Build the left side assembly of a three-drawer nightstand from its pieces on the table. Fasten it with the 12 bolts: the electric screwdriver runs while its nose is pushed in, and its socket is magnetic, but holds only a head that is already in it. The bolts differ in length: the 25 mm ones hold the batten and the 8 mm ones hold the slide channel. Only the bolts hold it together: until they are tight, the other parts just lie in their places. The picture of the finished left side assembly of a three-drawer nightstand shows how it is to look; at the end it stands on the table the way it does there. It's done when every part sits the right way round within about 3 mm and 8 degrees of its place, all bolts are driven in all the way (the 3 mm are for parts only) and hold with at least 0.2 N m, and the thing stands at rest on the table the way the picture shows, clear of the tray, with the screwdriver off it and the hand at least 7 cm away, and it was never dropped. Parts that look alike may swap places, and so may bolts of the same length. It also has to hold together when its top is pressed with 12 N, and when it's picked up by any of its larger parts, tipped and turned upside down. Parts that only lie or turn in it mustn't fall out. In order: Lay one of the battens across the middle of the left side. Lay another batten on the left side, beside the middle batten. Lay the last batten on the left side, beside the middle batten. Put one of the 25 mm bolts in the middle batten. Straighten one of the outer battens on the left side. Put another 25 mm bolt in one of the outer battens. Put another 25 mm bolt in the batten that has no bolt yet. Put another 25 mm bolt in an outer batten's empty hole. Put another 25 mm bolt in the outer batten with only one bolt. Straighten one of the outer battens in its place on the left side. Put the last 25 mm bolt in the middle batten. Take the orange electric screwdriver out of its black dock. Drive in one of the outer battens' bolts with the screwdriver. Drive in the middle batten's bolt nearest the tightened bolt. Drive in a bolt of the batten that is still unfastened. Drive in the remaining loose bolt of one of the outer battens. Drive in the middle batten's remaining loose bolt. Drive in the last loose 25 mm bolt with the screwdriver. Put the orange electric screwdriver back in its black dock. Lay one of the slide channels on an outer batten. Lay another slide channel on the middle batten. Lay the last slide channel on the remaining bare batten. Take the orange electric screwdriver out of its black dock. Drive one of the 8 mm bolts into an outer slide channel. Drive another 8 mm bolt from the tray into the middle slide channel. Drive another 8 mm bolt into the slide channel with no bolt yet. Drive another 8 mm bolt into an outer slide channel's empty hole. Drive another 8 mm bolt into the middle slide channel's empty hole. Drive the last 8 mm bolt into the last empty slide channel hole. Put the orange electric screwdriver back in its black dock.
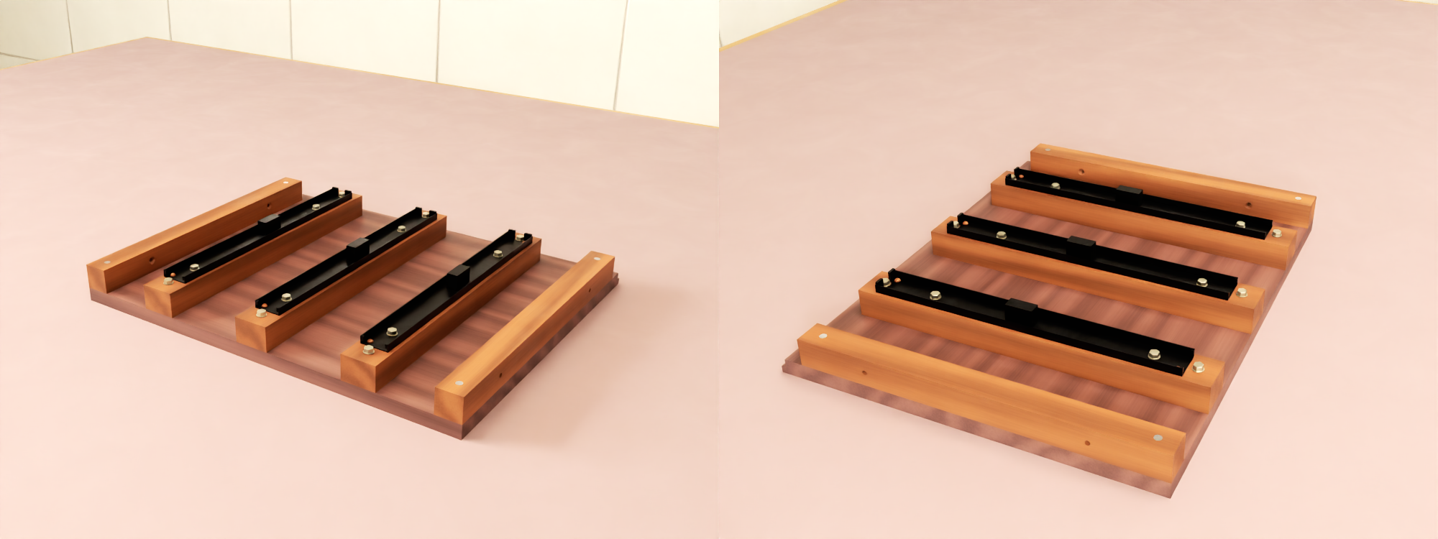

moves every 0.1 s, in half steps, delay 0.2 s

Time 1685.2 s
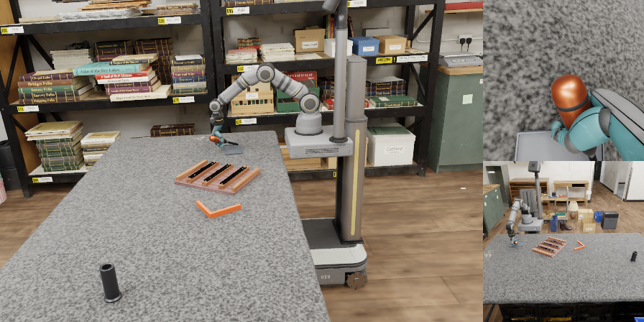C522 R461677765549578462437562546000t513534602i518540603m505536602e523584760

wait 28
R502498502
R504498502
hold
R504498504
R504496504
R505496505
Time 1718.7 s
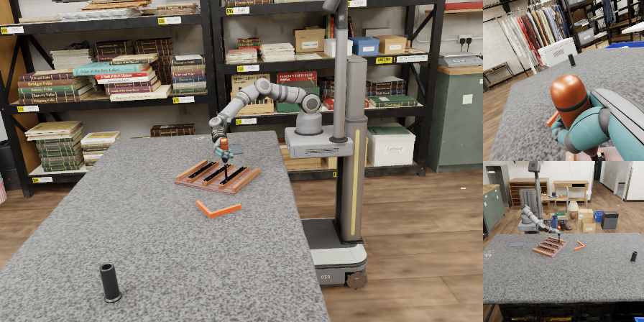C522 R476649647568544441432508427000t513534602i518540603m505536602e515601743

hold
hold
R500506502
hold
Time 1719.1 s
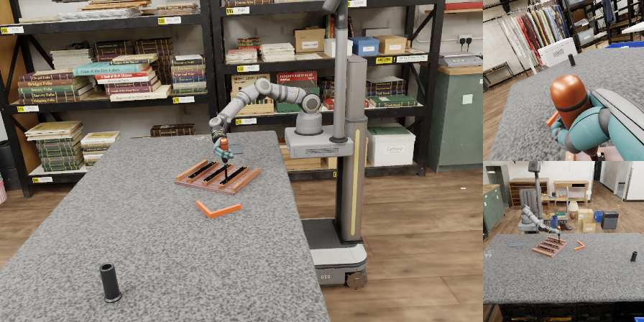C522 R476650647568544441432508427000t513534602i518540603m505536602e515601743

hold
hold
R500506502
hold
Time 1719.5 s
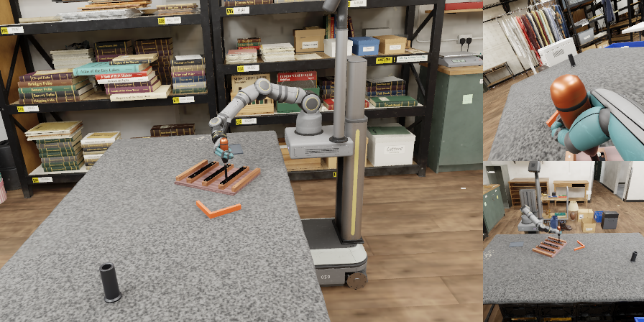C522 R476650647568544441432508427000t513534602i518540603m505536602e515601743

hold
R500506500
hold
hold
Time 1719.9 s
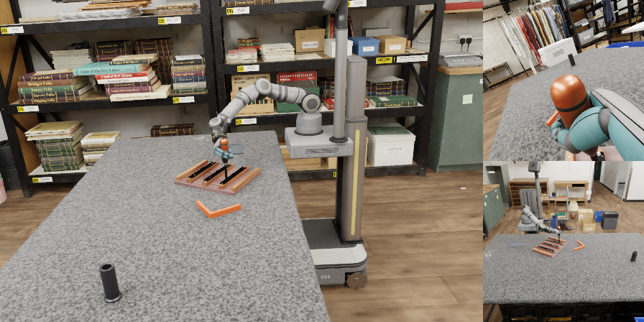C522 R476650647568544441432508427000t513534602i518540603m505536602e515601744

R500508502
hold
hold
hold
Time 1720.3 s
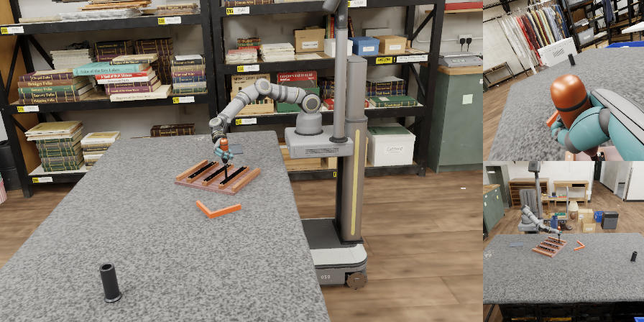C522 R476650647568544441432508427000t513534602i518540603m505536602e515601743

R500504502
hold
hold
Ri498485491e493512511
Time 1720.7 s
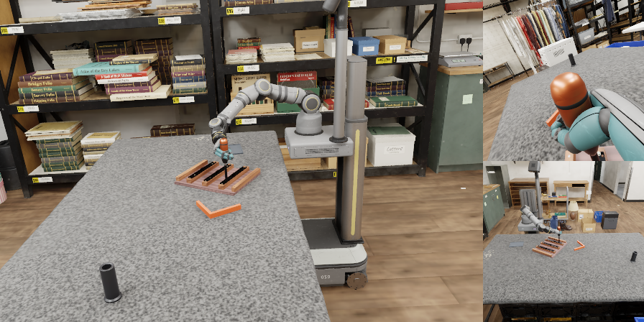C522 R476650647568544441432508427000t513534602i518540603m505536602e515602743

hold
hold
hold
hold
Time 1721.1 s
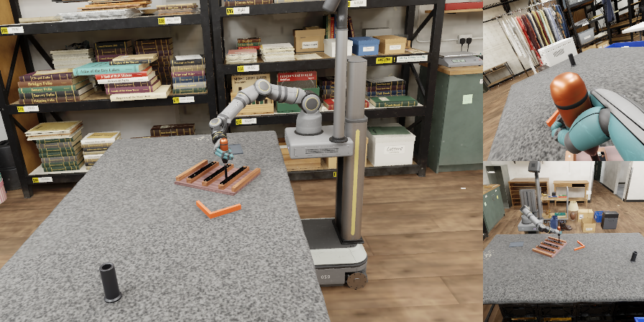C522 R476650647568544441432508427000t513534602i518540603m505536602e515602744

hold
hold
hold
hold
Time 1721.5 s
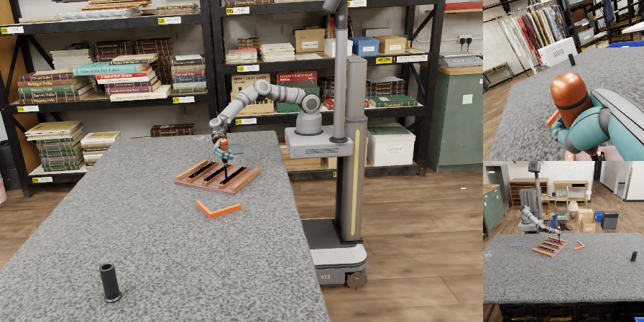C522 R476650647568544441432508427000t513534602i518540603m505536602e514603745

hold
hold
hold
hold
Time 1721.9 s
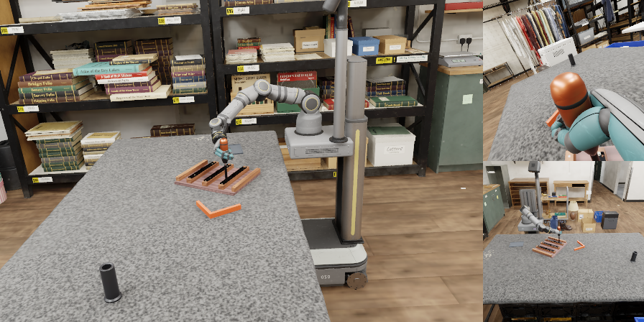C522 R476650647568544441432508427000t513534602i518540603m505536602e514603745

hold
hold
Ri498486493
hold
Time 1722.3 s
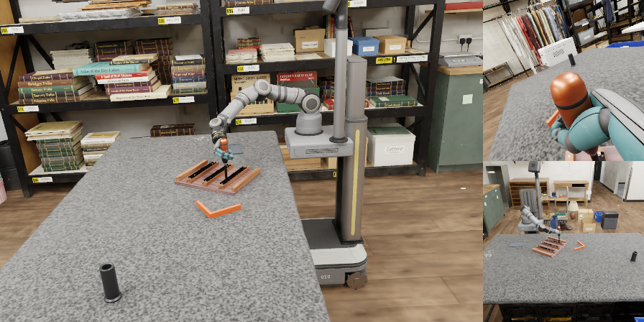C522 R476650647568544441432508427000t513534602i518540603m505536602e514603745

hold
Ri498485492
hold
hold
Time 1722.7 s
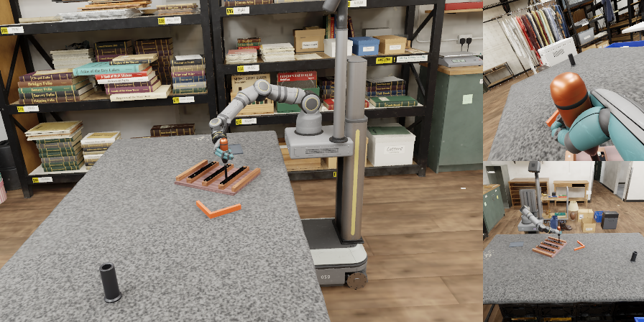C522 R476650647568544441432508427000t513534602i518540603m505536602e514603745

hold
hold
Ri498484491
hold
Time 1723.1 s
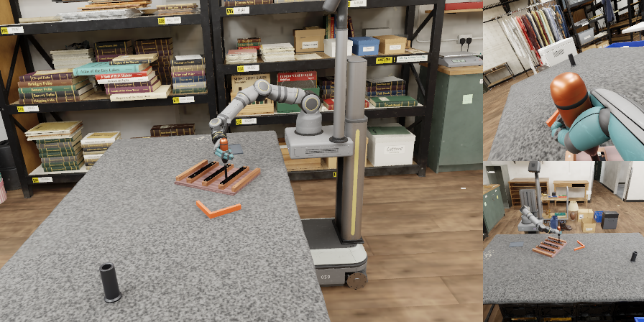C522 R476650647568544441432508427000t513534602i518540603m505536602e514603745

hold
Ri498485492
hold
hold
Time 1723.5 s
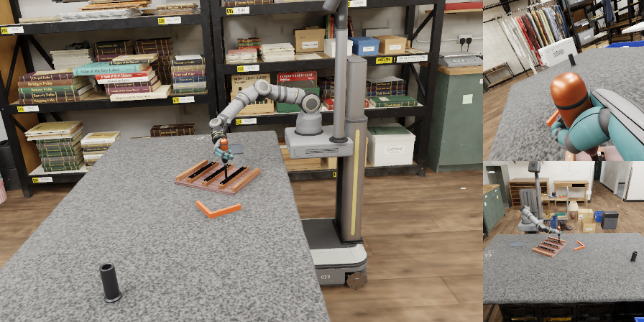C522 R476650647568544441432508427000t513534602i518540603m505536602e514603745

hold
hold
hold
hold
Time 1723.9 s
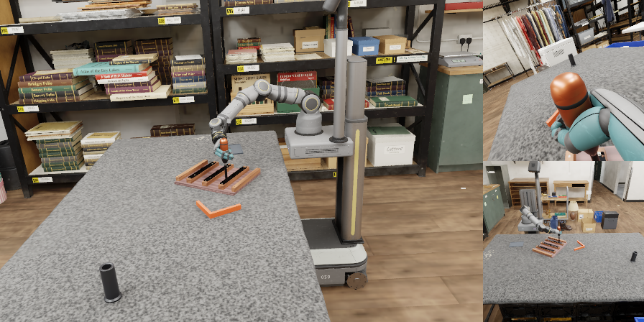C522 R476650647568544441432508427000t513534602i518540603m505536602e514603745

hold
hold
hold
hold
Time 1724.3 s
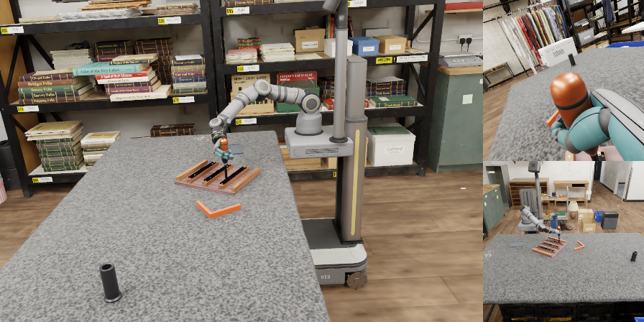C522 R476650647568544441432508427000t513534602i518540603m505536602e514603745

hold
hold
hold
hold
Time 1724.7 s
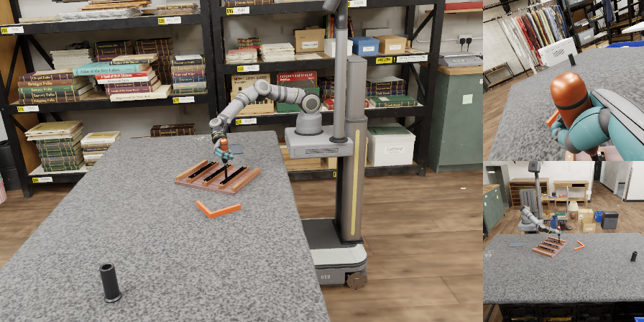C522 R476650647568544441432508427000t513534602i518540603m505536602e514603745

hold
hold
hold
hold
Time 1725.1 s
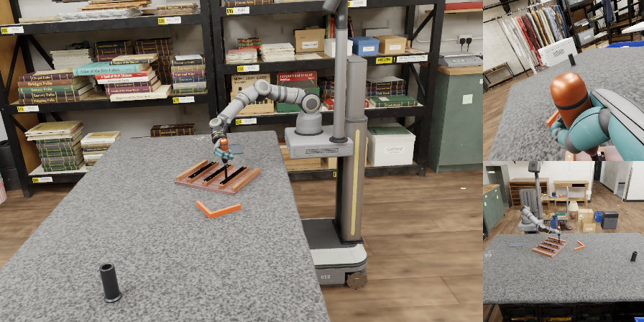C522 R476650647568544441432508427000t513534602i518540603m505536602e514603745

hold
hold
hold
hold
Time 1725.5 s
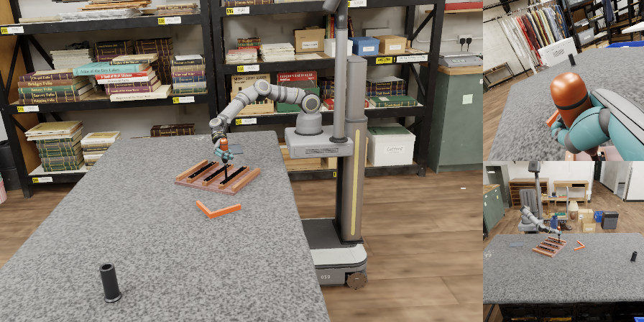C522 R476650647568544441432508427000t513534602i518540603m505536602e514603745

hold
hold
hold
hold
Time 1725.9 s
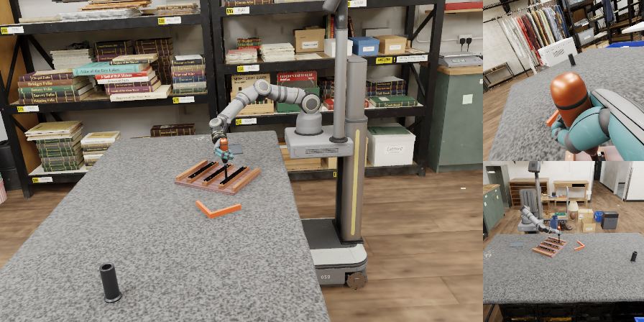C522 R476650647568544441432508427000t513534602i518540603m505536602e514603745

hold
hold
hold
hold
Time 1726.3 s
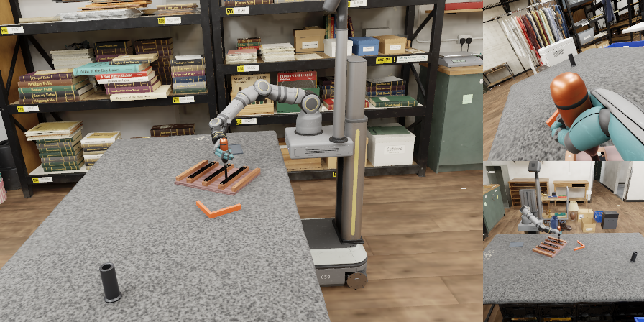C522 R476650647568544441432508427000t513534602i518540603m505536602e514603745

hold
R500502502
R500498502
R500494502
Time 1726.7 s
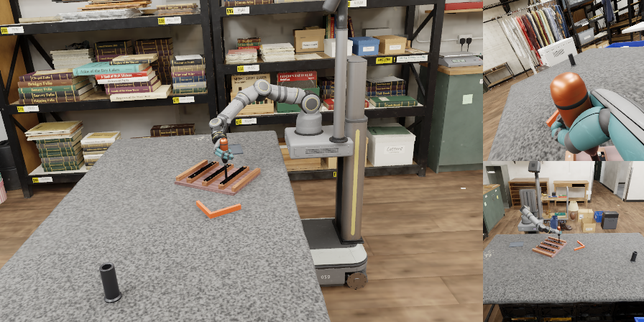C522 R476650647568544441432508427000t513534602i518540603m505536602e514603745

R500486502
R500476502
R497462508500502500500
R486450520500508500500
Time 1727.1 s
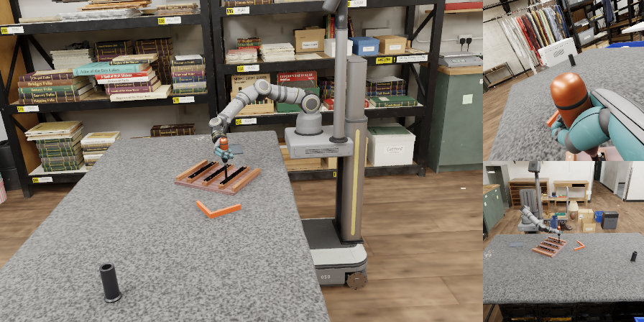C522 R476650647568544441432508427000t513534602i518540603m505536602e514602745

R472448537500516500500i498485491
R457452561498526498500
R443458583498536498500
R435464600498544498500
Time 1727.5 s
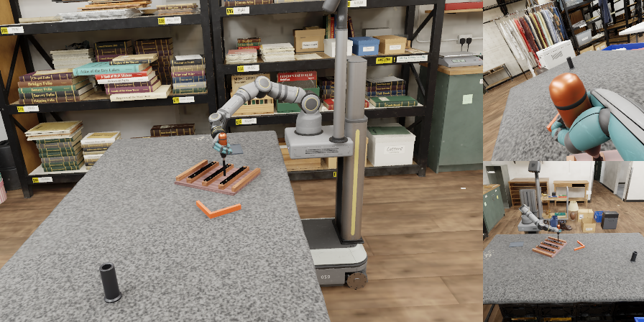C522 R474644649567543439430508429000t513534602i518540603m505536602e516598747

R430470609498548500500
R426474611498550500500
R422478612498550500500
R420480612498550500500
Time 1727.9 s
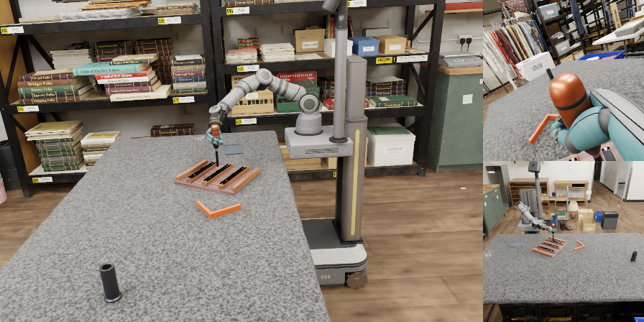C522 R464638662552542426416508446000t512534602i518539603m505536602e518591758

R420480612498550498500
R422478612498550500500
R424478611500552500500i498486492
R425476613500552500500
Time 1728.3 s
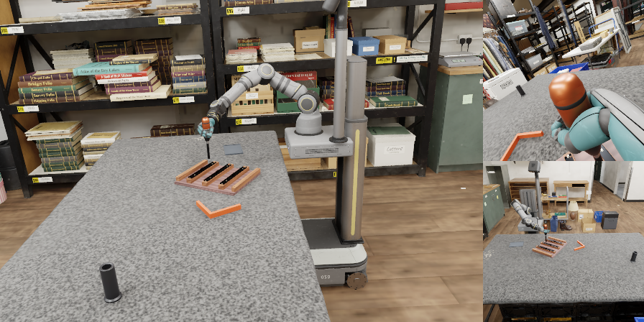C522 R451635679530540413405508470000t512534602i518539603m505536602e522587769

R423476614498552500500
R424474611498552500500
R424476609498552500500
R422474608498552500500
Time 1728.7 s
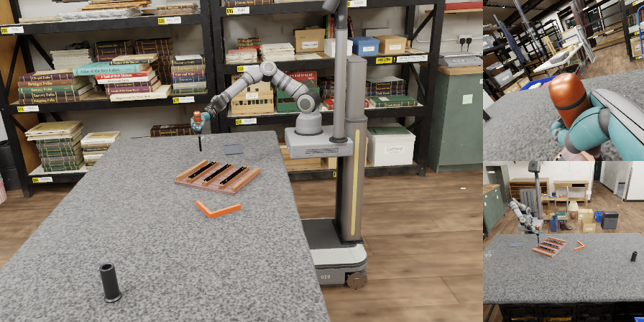C522 R439631696505539408400508498000t512534602i518539603m505536602e526585777

R420476610498552500500
R420476610498550502500
R420476608498550502500
R420476608498552502500e487544530
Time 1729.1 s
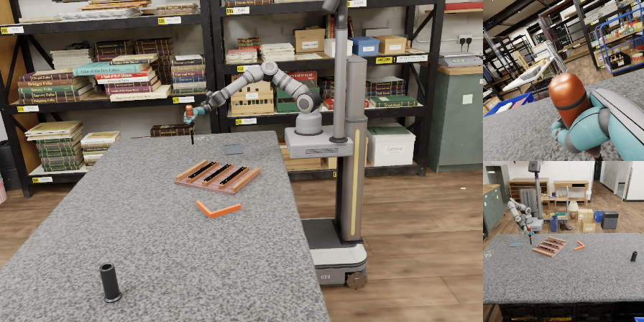C522 R426628713479538410404508525000t512534602i518539603m505536602e528586782

R421478604498552502500
R429480597498548502500
R439482584498542502500
R455484562500532500500
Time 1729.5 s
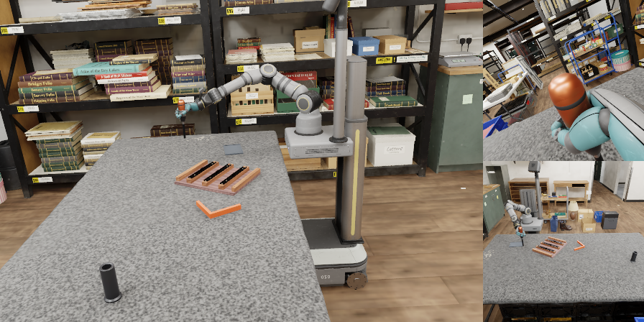C522 R412624730455537418414508550000t512534602i518539603m505536602e526592787

R469488542500522500500
hold
hold
hold
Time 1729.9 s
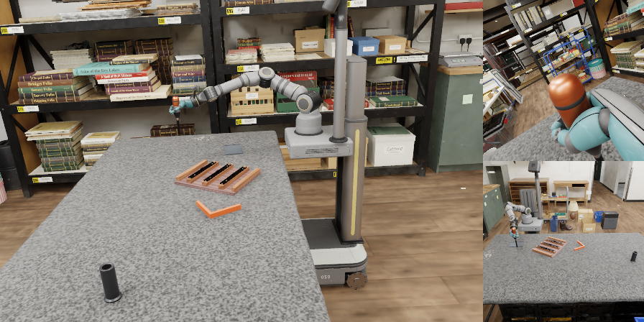C522 R404622742440536428425508566000t512534602i518539603m505536602e524595786

Rt499518492
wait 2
Ri498486493
B500501500
B500505500
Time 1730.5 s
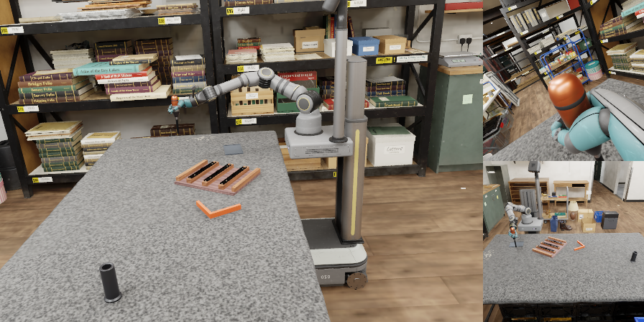C522 R402622743439536430427508568000t512534602i518539603m505536602e523595786

Ri498485492 B500509500
B500514500
B500519500
B500524500
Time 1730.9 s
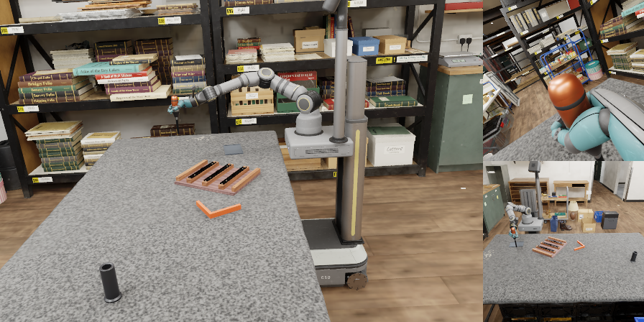C522 R402622741439536430427508568000t513534602i518540603m505536602e523595784

B500529500
B500534499
Ri498485491 B501538499
B501542500
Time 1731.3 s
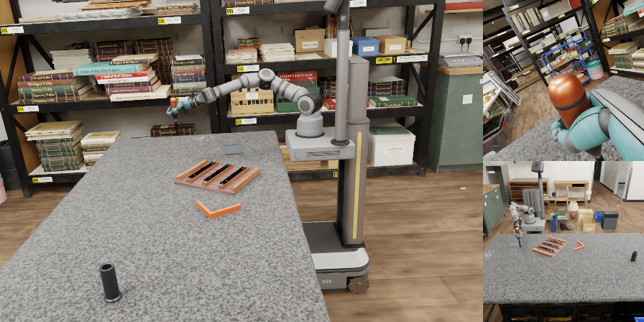C522 R402622732439536430427508568000t513534602i518540603m505536602e523595774

B500546500
B500550500
R502498500i498486492 B500553499
B500557499
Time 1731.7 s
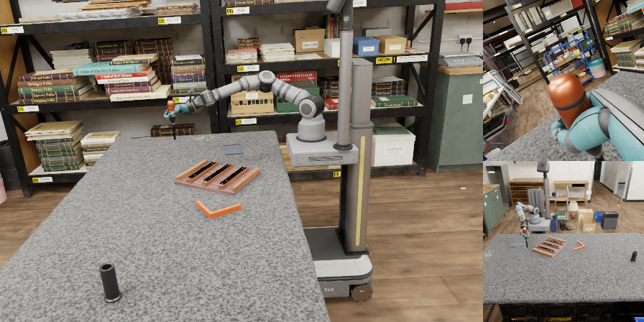C522 R402622715438536430427508568000t512534602i518539603m505536602e523595757

B500560500
B500564500
B501566499
B501569499
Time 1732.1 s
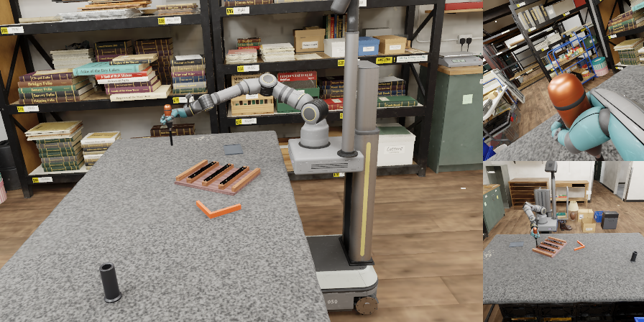C522 R401622692438536430427508568000t512534602i518539603m505536602e523595734

B500571500
B500573500
B501575499
B501576499
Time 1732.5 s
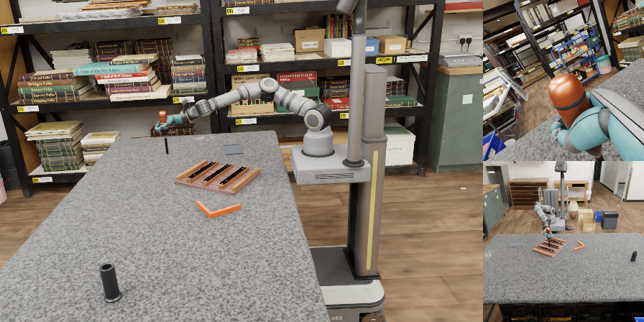C522 R401622663438536430427508568000t512534602i518539603m505536602e522595706

B500577499
B500578500
B500579500
B501579499
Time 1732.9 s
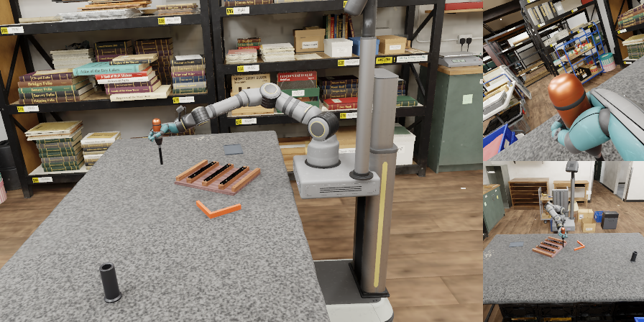C522 R400622632438536430427508568000t512534602i518539603m505536602e521595674

B501578499
B500578499
B500578500
B500577500
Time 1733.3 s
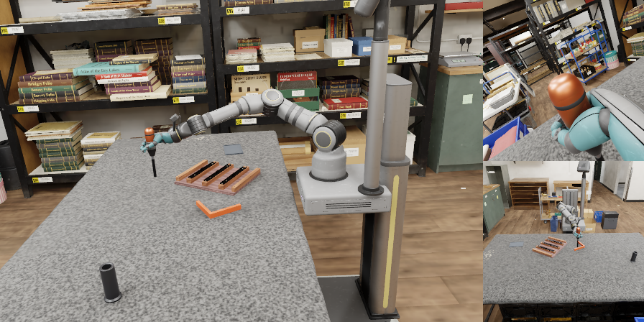C522 R399622600438536430427508568000t512534602i518539603m505536602e520595642

B501575499
B501573499
B501571500
B500569500
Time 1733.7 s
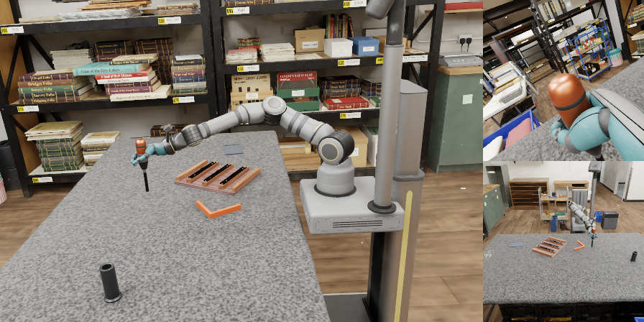C522 R398622568438536430428508568000t512534602i518539603m505536602e520595610

B500567499
B500564499
B500561500
B500558500
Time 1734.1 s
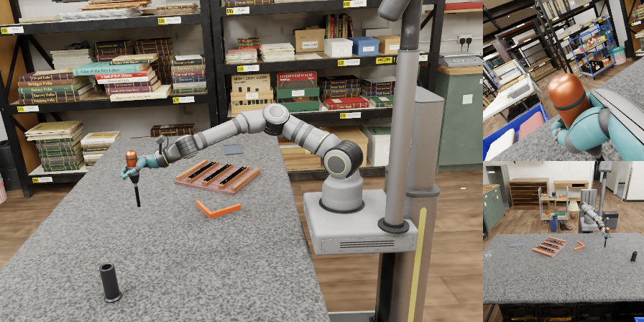C522 R397622539438536430428508569000t512534602i518539603m505536602e519595581

B501555499
B501551499
B500547500
B500542500
